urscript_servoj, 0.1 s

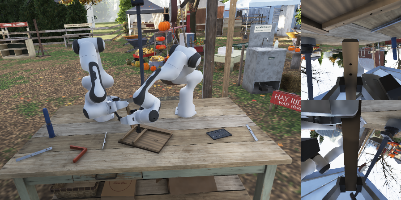R joints -2 8 11 141 64 99 5, 361 -112 257, -59 80 -6, -73 -57 -39, 17. L joints 2 36 36 114 47 69 -140, 397 -82 163, -73 -57 -38, 59 -80 6, 18. Camera 1645 69 798, -93 -1 -38, 1 100 -5
servoj([-0.0405, 0.1426, 0.1996, 2.4671, 1.1097, 1.7342, 0.0920]) # right
rq_move(201) # right
servoj([0.0373, 0.6306, 0.6334, 1.9915, 0.8208, 1.2010, -2.4502]) # left
rq_move(198) # left

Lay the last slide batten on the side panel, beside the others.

servoj([-0.0406, 0.1432, 0.1995, 2.4666, 1.1097, 1.7354, 0.0934]) # right
rq_move(144) # right
servoj([0.0368, 0.6296, 0.6337, 1.9922, 0.8208, 1.2007, -2.4528]) # left
rq_move(255) # left
